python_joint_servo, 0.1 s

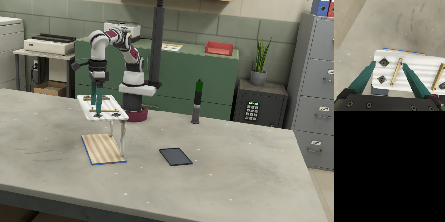R joints -1 54 36 -36 109 -158, 540 6 227, 0 -1 -100, -83 -56 1, 79. Camera 1778 473 669, -94 -15 -32, -19 98 9
arm.servo_j([-0.014, 0.946, 0.629, -0.621, 1.908, -2.765])
arm.gripper.move(0.079)

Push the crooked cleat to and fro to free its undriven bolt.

arm.servo_j([-0.014, 0.945, 0.621, -0.622, 1.916, -2.769])
